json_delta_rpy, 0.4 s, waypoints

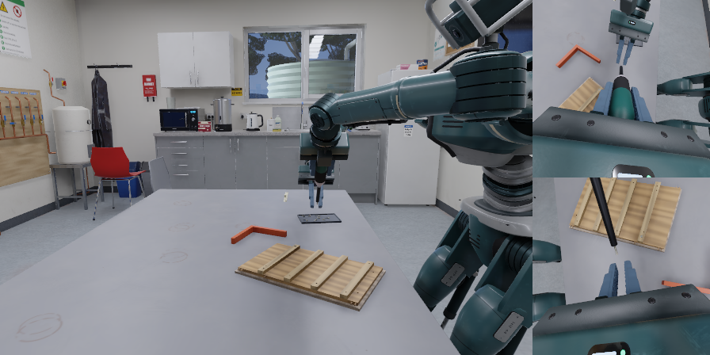R 449 -76 125, 2 60 -80, 100 -1 1, 13. L 450 70 252, -1 -70 -71, -100 1 1, 30. Base. Camera 529 948 404, 7 -98 -19, -100 -7 -1

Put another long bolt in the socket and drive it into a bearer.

{"right": {"position": {"x": -0.9, "y": -46.6, "z": -3.0}, "rotation": {"roll": -4.6, "pitch": -1.3, "yaw": 1.0}, "grip": 0.08}, "left": {"position": {"x": 0.2, "y": -4.1, "z": -4.3}, "rotation": {"roll": 14.5, "pitch": -0.2, "yaw": -0.1}, "grip": 0.00}}
